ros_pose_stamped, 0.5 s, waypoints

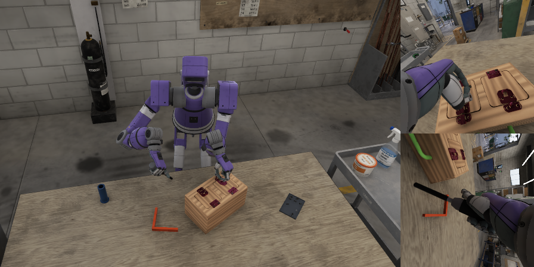R 516 -201 229, 44 -45 -78, 68 74 -4, 0, tips 65 96 78, 21 30 73, 6 27 61, -11 25 59. L 500 142 206, 22 -17 -96, -66 -75 -2, 0, tips 18 -40 106, 19 -54 107, 6 -45 64, -10 -43 57. Base. Camera 1537 -10 1386, -76 3 -64, 1 100 3
right_pose: {position: {x: 0.5164, y: -0.2012, z: 0.2285}, orientation: {x: 0.337, y: 0.882, z: -0.138, w: 0.301}}
right_gripper: {position: 0.0000}
right_thumb: {thumb_x: 0.0651, thumb_y: 0.0957, thumb_z: 0.0783}
right_index: {index_x: 0.0208, index_y: 0.0295, index_z: 0.0734}
right_middle: {middle_x: 0.0057, middle_y: 0.0269, middle_z: 0.0614}
right_ring: {ring_x: -0.0112, ring_y: 0.0245, ring_z: 0.0595}
left_pose: {position: {x: 0.5001, y: 0.1421, z: 0.2057}, orientation: {x: 0.926, y: -0.352, z: 0.134, w: 0.039}}
left_gripper: {position: 0.0000}
left_thumb: {thumb_x: 0.0183, thumb_y: -0.0401, thumb_z: 0.1056}
left_index: {index_x: 0.0194, index_y: -0.0539, index_z: 0.1071}
left_middle: {middle_x: 0.0065, middle_y: -0.0446, middle_z: 0.0638}
left_ring: {ring_x: -0.0099, ring_y: -0.0428, ring_z: 0.0567}
base: {forward: 0.0000, left: 0.0000, turn_left: 0.000}

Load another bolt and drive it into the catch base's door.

right_pose: {position: {x: 0.4933, y: -0.2375, z: 0.1596}, orientation: {x: 0.470, y: 0.856, z: -0.114, w: 0.181}}
right_thumb: {thumb_x: 0.0646, thumb_y: 0.0952, thumb_z: 0.0802}
right_index: {index_x: 0.0213, index_y: 0.0293, index_z: 0.0691}
right_middle: {middle_x: 0.0050, middle_y: 0.0292, middle_z: 0.0594}
right_ring: {ring_x: -0.0106, ring_y: 0.0266, ring_z: 0.0548}
left_pose: {position: {x: 0.4901, y: 0.0221, z: 0.2061}, orientation: {x: 0.872, y: -0.468, z: 0.127, w: 0.059}}
left_thumb: {thumb_x: 0.0178, thumb_y: -0.0427, thumb_z: 0.1040}
left_index: {index_x: 0.0194, index_y: -0.0509, index_z: 0.1061}
left_ring: {ring_x: -0.0099, ring_y: -0.0428, ring_z: 0.0566}
base: {forward: -0.0001, left: 0.0002, turn_left: 0.000}
